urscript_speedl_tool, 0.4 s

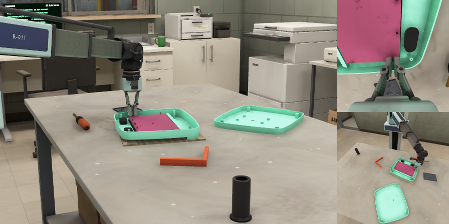R -140 429 1792, -1 100 0, -97 -1 -23, 4. Base. Camera 473, 0 23 97, 100 1 0

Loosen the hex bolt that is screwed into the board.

speedl(in_tool([-0.002, -0.001, 0.001, 0.00, 0.00, -0.23]), a=5)
rq_move(254)
set_base([0.000, 0.000, 0.000])
